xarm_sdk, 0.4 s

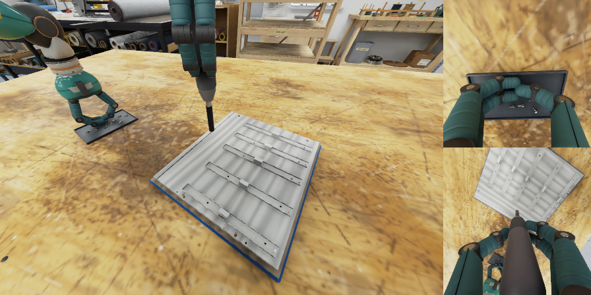R 407 107 216, 9 1 -100, -97 -24 -9, 21, tips 0 -19 143, 12 20 146, -12 19 146. L 463 480 3, 0 -1 -100, 89 -45 0, 0, tips 0 6 129, 12 -4 130, -12 -4 130. Base. Head 15 45. Camera 187 21 276, 68 18 -71, 26 -97 0
right.set_servo_cartesian([406.7, 107.0, 216.2, -174.7, -0.8, -75.9])
right.set_gripper_position(141)
right.move_thumb(0.0, -18.6, 143.4)
right.move_index(11.5, 19.8, 145.6)
right.move_middle(-11.5, 19.1, 145.6)
left.set_servo_cartesian([463.3, 480.2, 2.8, 179.9, 0.5, 63.0])
left.set_gripper_position(0)
left.move_thumb(0.0, 5.5, 128.6)
left.move_index(11.5, -3.8, 129.6)
left.move_middle(-11.5, -4.2, 129.9)
base.move(0.0, 0.0, 0.0)
head.move(15.1, 45.0)

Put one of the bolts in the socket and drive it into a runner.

right.set_servo_cartesian([406.4, 107.0, 217.2, -174.7, -0.8, -75.9])
right.set_gripper_position(42)
right.move_thumb(0.0, 4.2, 132.5)
right.move_index(11.5, -1.0, 137.4)
right.move_middle(-11.5, 1.4, 138.8)
left.set_servo_cartesian([463.5, 479.4, 7.2, 179.9, 0.5, 63.0])
left.move_thumb(0.0, 4.1, 127.6)
left.move_index(11.5, -3.1, 128.9)
left.move_middle(-11.5, -2.2, 128.8)
base.move(0.0, 0.1, 0.0)
head.move(14.9, 45.0)
